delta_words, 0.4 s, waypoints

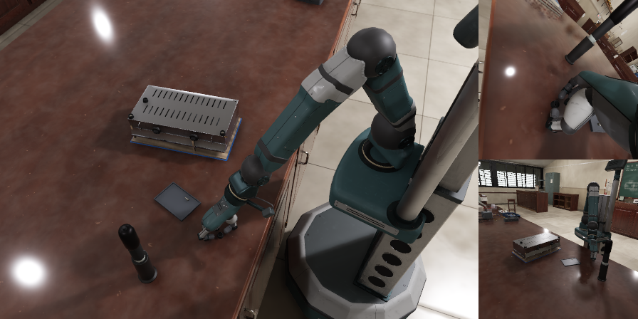R -63 944 506, 0 100 0, -91 0 -42, 14, tips 17 26 107, 17 68 107, 6 43 74. Base. Camera 944, -1 78 63, 100 1 0

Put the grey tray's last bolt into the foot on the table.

R left 1 up 33 near 1t500500500i500500500m500500500 B500500500
